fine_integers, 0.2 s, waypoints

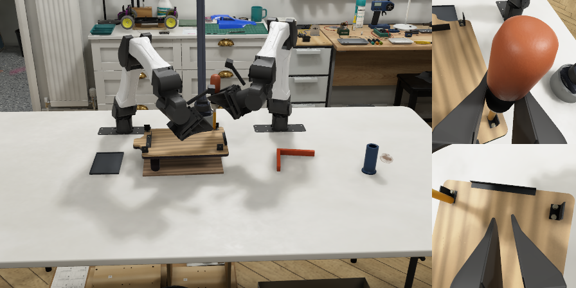R 352 15 145, -31 57 -77, 92 37 -10, 16. L 245 31 209, -37 -81 -45, -91 41 0, 29. Camera 1876 -40 835, -90 5 -44, 5 100 0
35159,1523,14500,-14303,-20325,-4024,1642,24454,3076,20865,11523,-17743,7053,2908

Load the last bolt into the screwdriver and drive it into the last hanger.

35130,1529,14507,-14292,-20327,-4020,1642,24506,3054,20715,11528,-17722,7041,1894
